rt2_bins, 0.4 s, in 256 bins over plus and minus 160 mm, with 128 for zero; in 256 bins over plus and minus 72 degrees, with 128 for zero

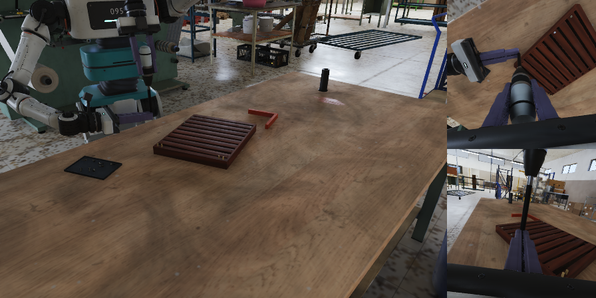R 440 -8 103, 0 100 -9, 100 0 0, 2. L 446 4 265, 34 -1 -94, 0 100 -1, 37. Base. Camera 1524 -322 559, -77 44 -47, 49 87 0

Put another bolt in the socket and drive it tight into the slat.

0 129 128 127 132 128 128 255 128 131 132 128 128 128 254 128 128 128
